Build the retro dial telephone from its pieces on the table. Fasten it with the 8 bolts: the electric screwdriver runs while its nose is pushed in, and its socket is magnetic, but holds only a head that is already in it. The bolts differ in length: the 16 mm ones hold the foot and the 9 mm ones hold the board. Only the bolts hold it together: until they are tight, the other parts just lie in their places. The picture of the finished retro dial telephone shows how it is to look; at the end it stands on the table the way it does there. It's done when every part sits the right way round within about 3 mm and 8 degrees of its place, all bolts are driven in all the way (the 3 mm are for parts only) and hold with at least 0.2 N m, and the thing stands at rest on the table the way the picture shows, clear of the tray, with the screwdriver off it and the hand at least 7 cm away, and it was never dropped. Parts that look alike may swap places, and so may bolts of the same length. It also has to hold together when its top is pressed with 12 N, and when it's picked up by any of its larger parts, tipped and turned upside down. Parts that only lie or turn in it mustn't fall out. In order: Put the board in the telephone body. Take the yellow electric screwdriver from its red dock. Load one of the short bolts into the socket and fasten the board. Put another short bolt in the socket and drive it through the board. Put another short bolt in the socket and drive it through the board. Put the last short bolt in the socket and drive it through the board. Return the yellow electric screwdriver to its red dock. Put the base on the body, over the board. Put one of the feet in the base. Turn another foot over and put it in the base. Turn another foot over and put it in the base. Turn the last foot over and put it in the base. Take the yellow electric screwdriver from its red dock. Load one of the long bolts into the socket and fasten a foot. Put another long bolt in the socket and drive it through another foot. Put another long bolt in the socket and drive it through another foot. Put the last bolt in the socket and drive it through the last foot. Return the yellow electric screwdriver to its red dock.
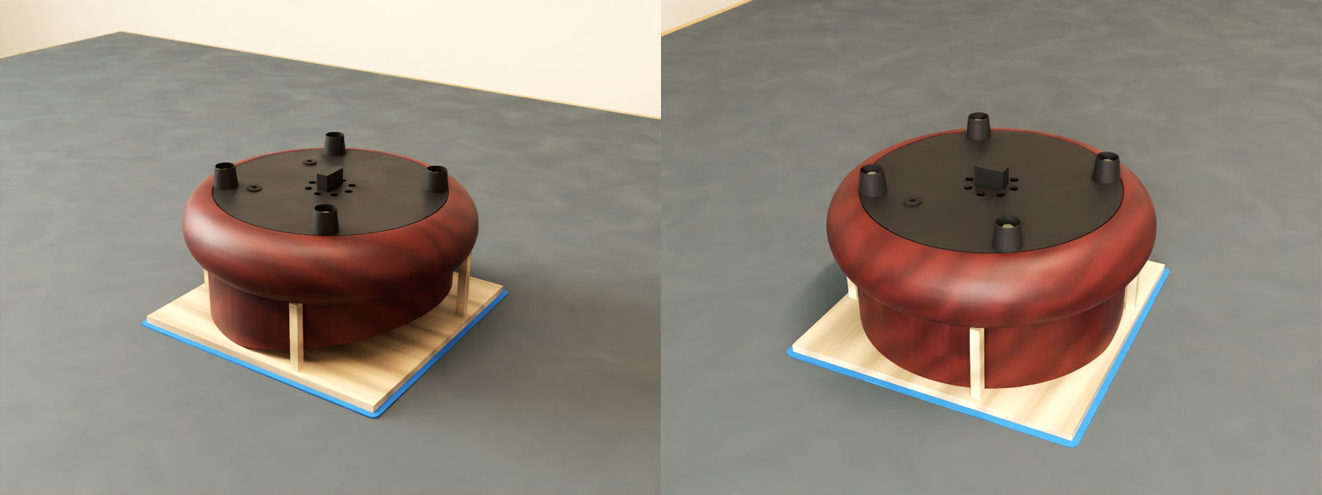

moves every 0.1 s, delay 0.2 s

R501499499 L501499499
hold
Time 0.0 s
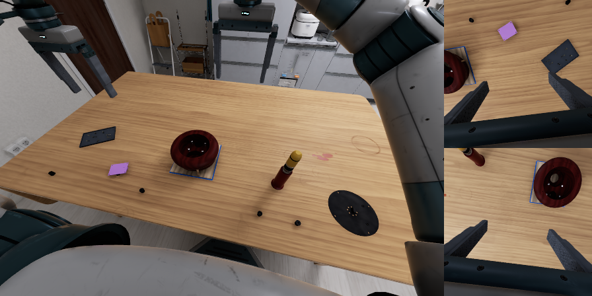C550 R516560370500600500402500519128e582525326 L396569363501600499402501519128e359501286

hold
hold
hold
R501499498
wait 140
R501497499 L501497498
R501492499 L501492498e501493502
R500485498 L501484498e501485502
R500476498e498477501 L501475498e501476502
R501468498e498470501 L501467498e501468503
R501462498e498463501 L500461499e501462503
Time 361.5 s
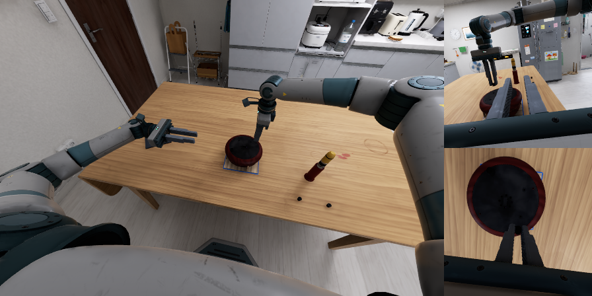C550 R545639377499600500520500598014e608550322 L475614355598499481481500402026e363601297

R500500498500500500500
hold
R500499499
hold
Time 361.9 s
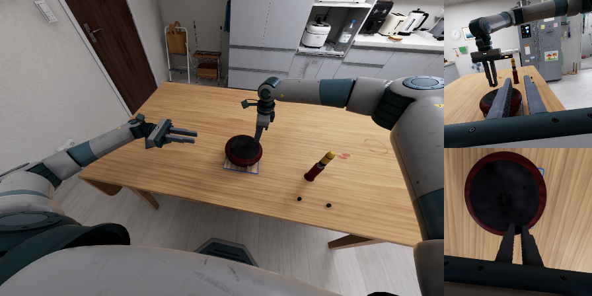C550 R545640377500600500519500598014e607550322 L475614355598499481481500402026e363601297

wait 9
R501501498
R501503498
R501507499
R500510499
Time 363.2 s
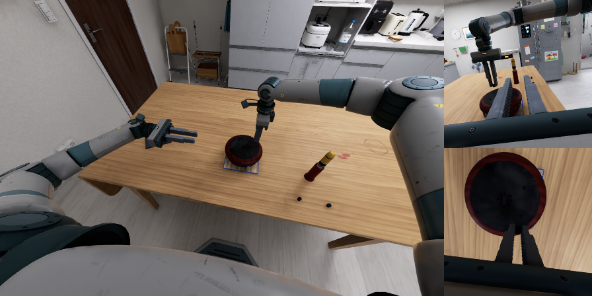C550 R545640377500600500519500598014e607550322 L475614355598499481481500402026e363601297

R500511499
R501511498
R501508499
hold
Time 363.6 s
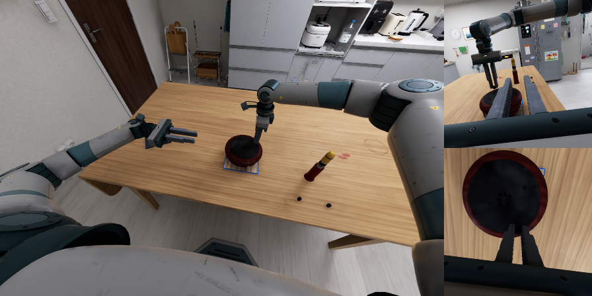C550 R545644377500600500519500598014e606552322 L475614355598499481481500402026e363601297

hold
R501500499500500500514
R501500499500500500510
hold
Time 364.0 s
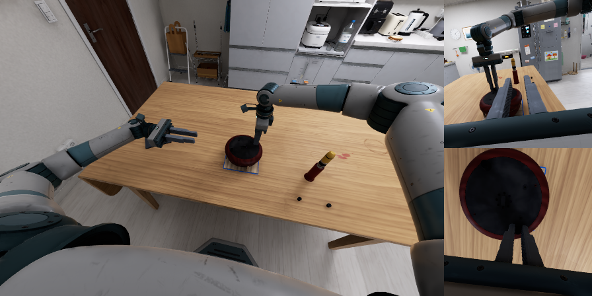C550 R545645377500600500519500598014e606553322 L475614355598499481481500402026e363601297

hold
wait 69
R500496498
R500493498
R502487497
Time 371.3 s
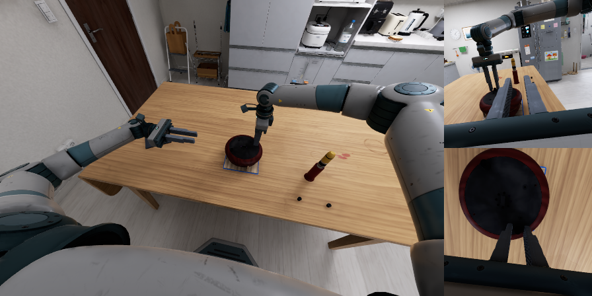C550 R545646377500600500519500598024e606553322 L475614355598499481481500402026e363601297

R504482493
R510480485500500500503
R518484473
R525490461500500501503
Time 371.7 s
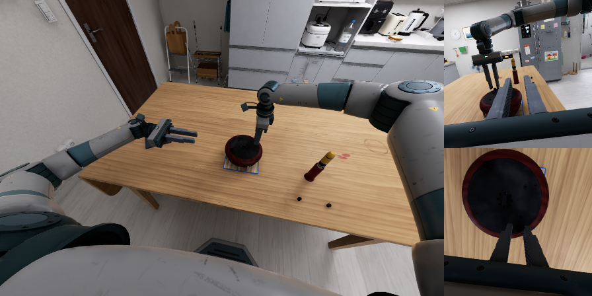C550 R546642376500600500519500598024e608550321 L475614355598499481481500402026e363601297

R531495453e542490475
R534498448500500500503
R535499445
R534501445
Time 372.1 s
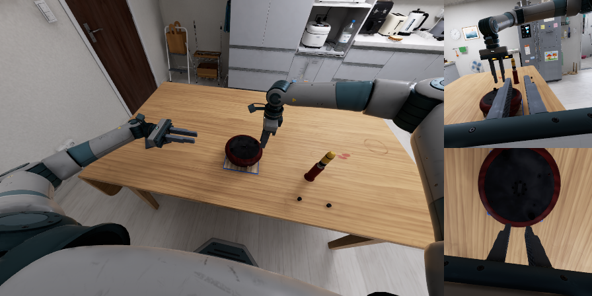C550 R553638365499600501519499598033e621547314 L475614355598499481481500402026e363601297

R533503446
R531508448499500500503
R531514449
R530520450
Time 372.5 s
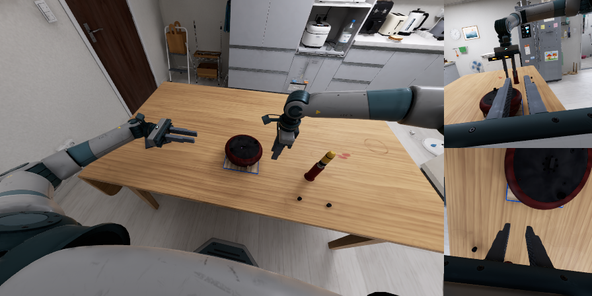C550 R564639348500600501519499598036e635546304 L474613355598499481481500402026e363600297

R530524451
R530527451e530514465
R531529450 Le502500502
R530529451
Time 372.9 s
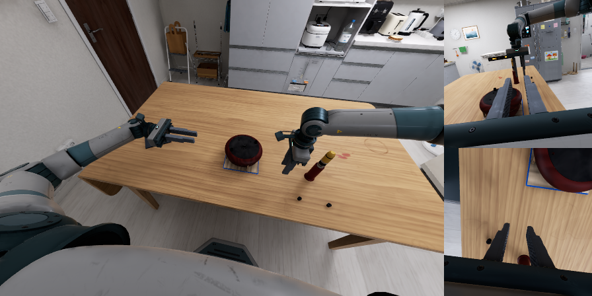C550 R573645333500600501519499598036e645550293 L474613355598499481481500402026e363601297

R528526453
R524524458
R519518468
R513511479
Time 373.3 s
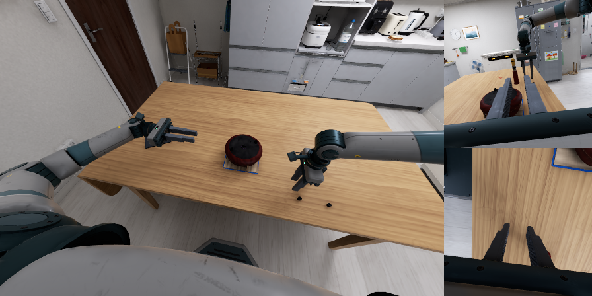C550 R583654318500600501519499598036e653554282 L474613355598500481481500402026e363600297

hold
hold
hold
hold
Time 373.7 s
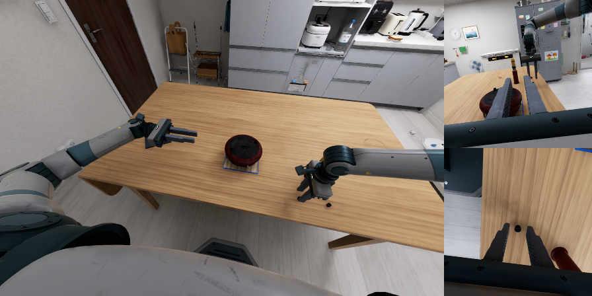C550 R587658312500600500519500598036e656556277 L474613355598500481481500402026e363600297

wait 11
R500500499500500501503
R501502499
R503505499500500500491
R505510499
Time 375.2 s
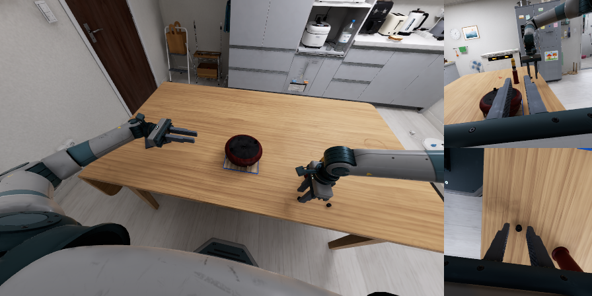C550 R587658312500600500519500598039e656556276 L474613355598500481481500402026e363600297

R507516500
R506518500
R505519500
R502515499
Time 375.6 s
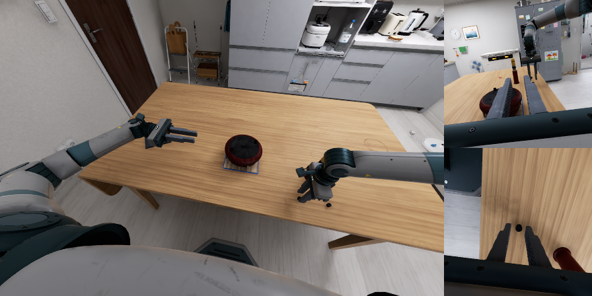C550 R588662312500600500519500598030e656558276 L474613355598500481481500402026e363600297

R501510500
R500505500
hold
hold
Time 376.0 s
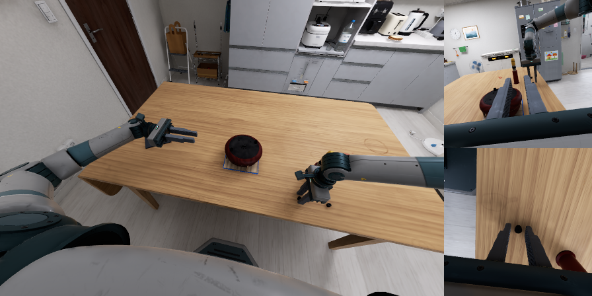C550 R589667312500600500519500598030e656561276 L474613355598500481481500402026e363600297

hold
R500499499500500500477
hold
hold
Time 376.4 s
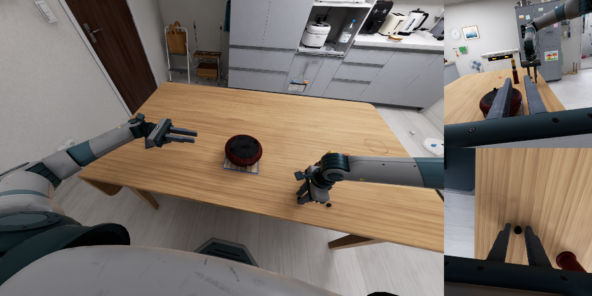C550 R589667312500600500519500598029e656561276 L474613355598500481481500402026e363600297

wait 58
R500497499 L502499499
R500492499 L504499498
R495485501501500502500 L506499498
R488478504501500505500 L506499497
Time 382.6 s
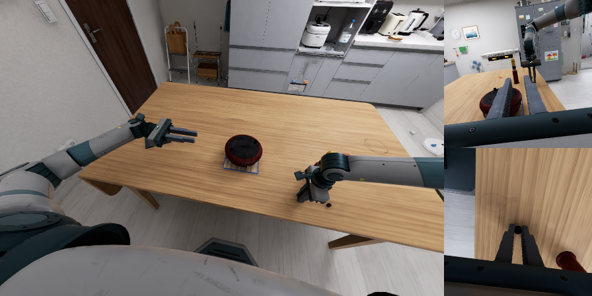C550 R589666312500600500519500598015e656560276 L475613355598500481481500402026e363600297

R474474510502500511500 L505500498
R460472516504500517500e501493500 L503500498
R447473521505500522500 Le503502501
R440474523505500525500 L501499499
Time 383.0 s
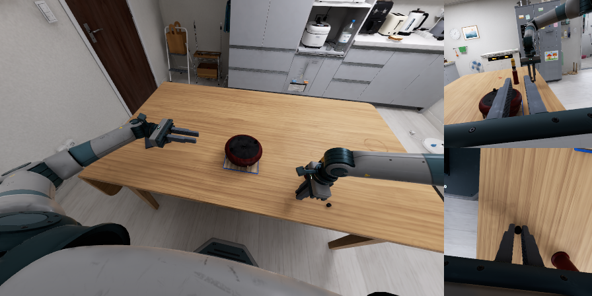C550 R583659315491600502519500598015e657558276 L476613355598500481481500402026e363601298

R436473525505500526500
R436474525506500527500
R436473525506500528500
R436472525506501528500
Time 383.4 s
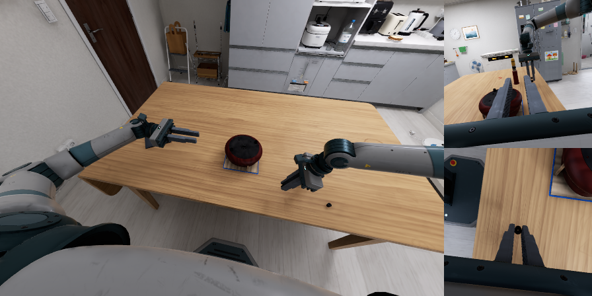C550 R563651322465594507519500598015e656558278 L477614355598500481481500402026e364601298

R436470525506501528500
R436470525506501528500e490521512
R436470525506500528500
R437470525506500528500
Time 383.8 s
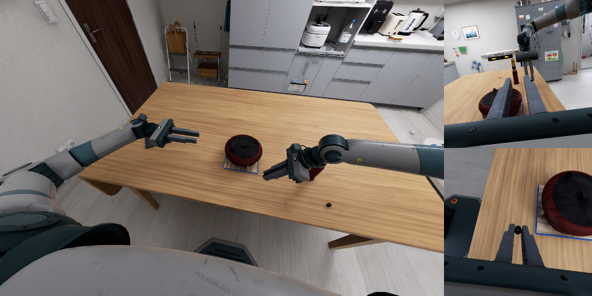C550 R543642330440579512520500598015e653564280 L477614355598500481481500402026e364601298

R437470525507501528500
R438471525507501528500
R438470525506501528500
R438470525506501528500
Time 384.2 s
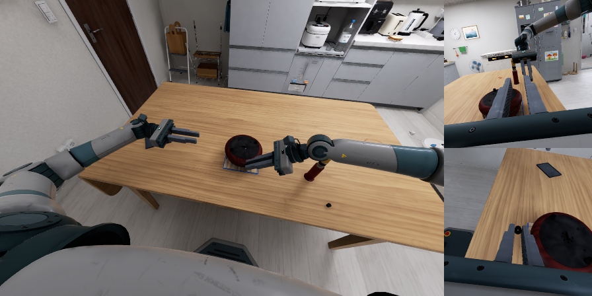C550 R523633338419557516519500598015e648573285 L477614355598500481481500402026e364601297

R439469525506501528500
R440469524506501528500
R442469523506501527500
R445470521506501527500
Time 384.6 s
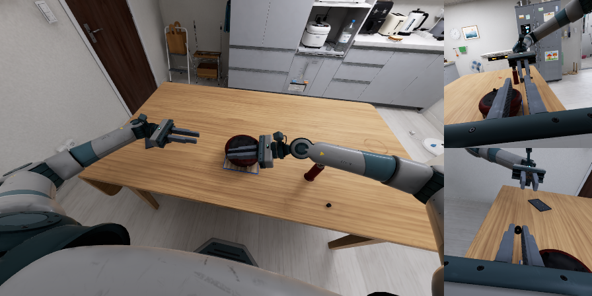C550 R504624346406531518519500598015e638593289 L477614355598500481481500402026e364601297

R454474518505501523500
R465480513504502518500
R479486509502502512500
hold
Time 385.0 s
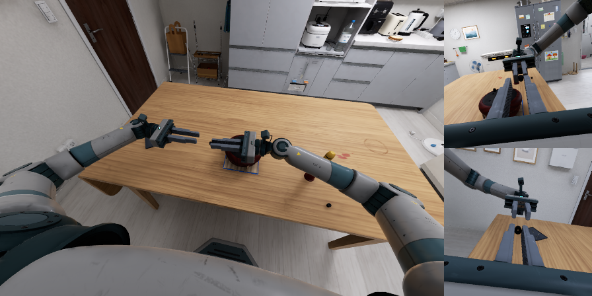C550 R488616352402505519519500598015e622615288 L477614355598500481481500402026e364601297

hold
R499499499
hold
hold
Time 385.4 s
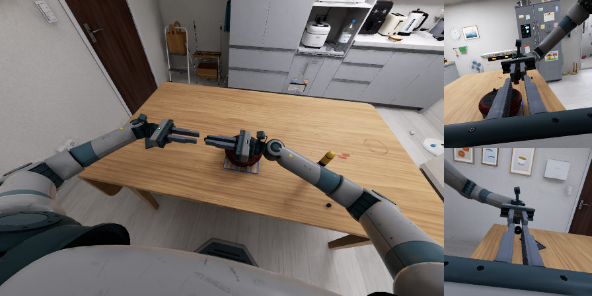C550 R486614353402500520520500598015e618620287 L477614355598500481481500402026e364601297

hold
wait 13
L503499498
L506499498
L512499496
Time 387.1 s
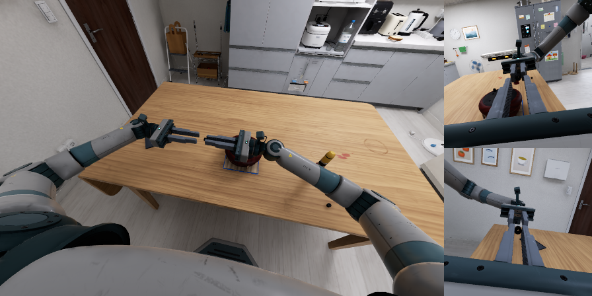C550 R485614353402500520520500598015e618620287 L477614355598499481481500402026e364601297

L518499495500501501500
L521500494
L520500495
L515500496500500500500
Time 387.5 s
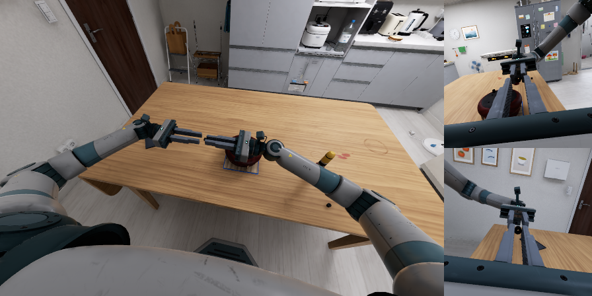C550 R485614353402500520520500598015e618620287 L481614354598500480480500402026e366603299

L510499497
L506499498
L503499498
hold
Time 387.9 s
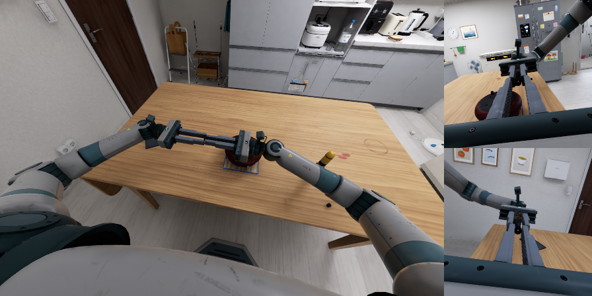C550 R485614353402500520520500598015e618620287 L485614353598500480480500402026e367604300

L501499499500500500481
hold
L501499499
hold
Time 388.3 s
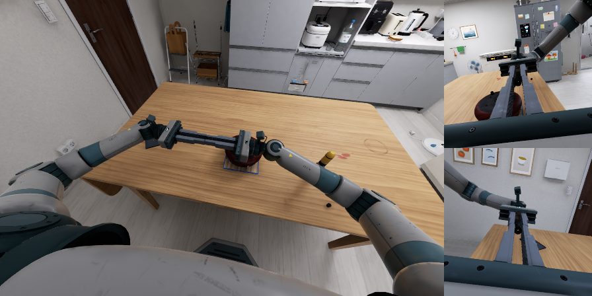C550 R485614353402500520520501598015e618620287 L485614353598500480480500402014e367604300

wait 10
R501499499501500500514
R501499499501500500511
hold
R504498498
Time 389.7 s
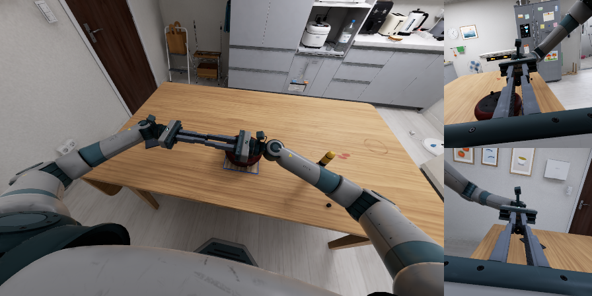C550 R485614353402500520520500598026e618620287 L485614353598500480480500402014e367604300

R508498497
R517498495
R525499494
R528499494
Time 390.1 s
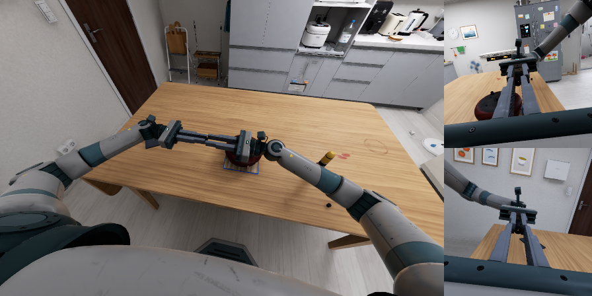C550 R487614353402500520520500598026e619620285 L485614353598500480480499402014e367604300

R524499494
R516499495
R508499497
R504499498
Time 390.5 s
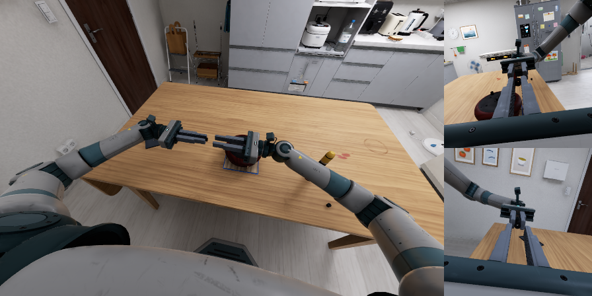C550 R495614351402500521521500598026e624620281 L485614353598500480480499402014e367604300

R502499499
hold
hold
hold
hold
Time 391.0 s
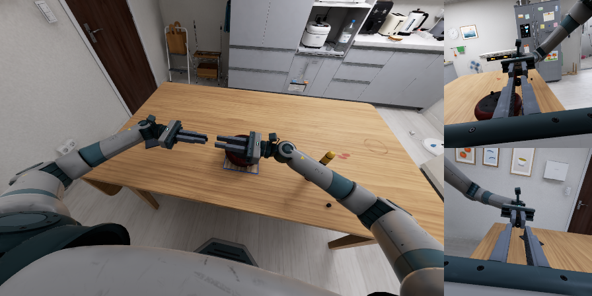C550 R496614351402500520520500598026e624620280 L485614353598500480480499402014e367604300

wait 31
R502499498500500499500 L502499499500500501500
R508500496499500497500 L506502502501500505500
R517502493499500494505 L512506506502500511500
R531506488498500489500e535465498 L521512513504500520500
R544509483497499485500 L529517519506500529500
R554510479496499481500 L535520524508500535500
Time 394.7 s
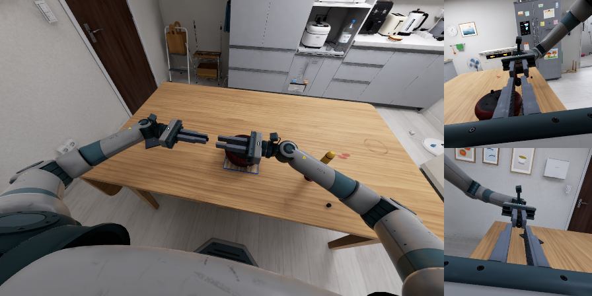C550 R498615350402503521521500598031e630615280 L487616354598506480480499402014e368602303

R560511477495500479500 L536521527509500539500
R563511475495500478500 L536521528510499540500
R564512475495500477505e542438479 L534521529510499541500
R564512475495499477500 L533520531510499541500
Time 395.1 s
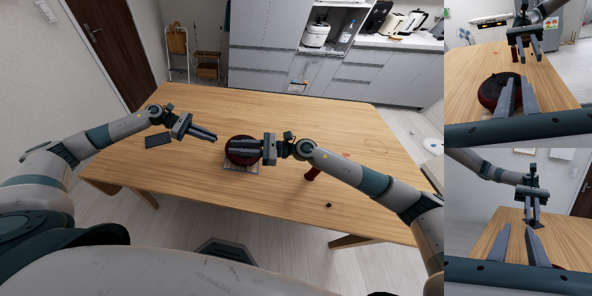C550 R514618344405524520520500598031e646596276 L498622362589541480479499402014e376591320

R564512476495499477500 L531519532510499541500
R565512476495499477500 L531518533510499541500
R566512477495500477500e523459472 L531516532510499541500
R566512476495500477500 L531515531510499541500
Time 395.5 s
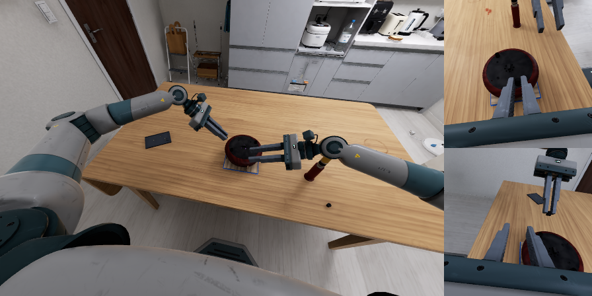C550 R534622337414547518520500598036e657580267 L509629371563577486479499402014e396578339

R565512476495500477500 L529514530510499540500
R565513476495499477500 L526515526509499536500
R564515476495499477500 L521515521508500530500
R562520475495499477500 L514515514505500521500
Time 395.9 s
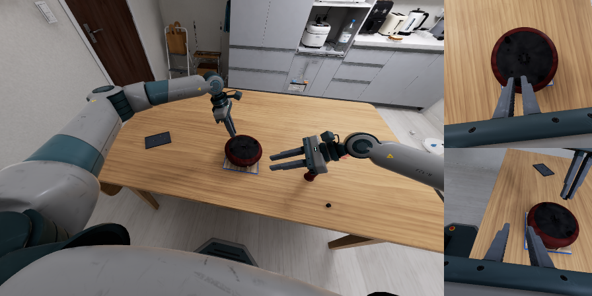C550 R555627330428567515520500598036e663569257 L518635381524597494480499402014e427567352

R559525474495500477500 L507512507503500512500
R556530474495500477500e506489484 L502509502
R556533475495500477500 Le508500500
R556535475495500477500
